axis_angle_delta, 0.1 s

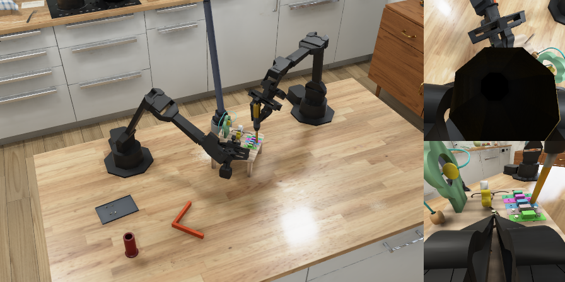R 266 -42 113, -68 61 -41, 67 74 -1, 2. L 283 35 232, 13 -42 -90, -94 -34 2, 28. Camera 1589 -671 1310, -73 28 -63, 37 93 -1

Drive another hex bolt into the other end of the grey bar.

right position: 0.0 0.0 -0.1; rotation: -0.55 0.80 0.26 0.2; gripper: 0.0
left rotation: -0.86 -0.48 0.14 0.1; gripper: 2.3
